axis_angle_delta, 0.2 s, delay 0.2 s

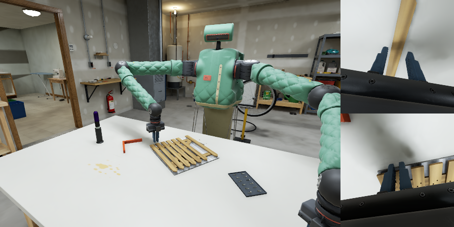R 630 -222 37, 1 0 -100, -85 52 0, 9. L 971 540 42, -1 0 -100, 65 76 0, 38. Base. Camera 1445 339 539, -83 -46 -31, -48 87 0

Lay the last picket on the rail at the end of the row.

right position: -0.3 -0.5 3.4; gripper: 1.0
left position: -0.1 -0.1 -2.4; rotation: 0.26 -0.93 0.27 0.1
base: 0.0 0.0 0.0
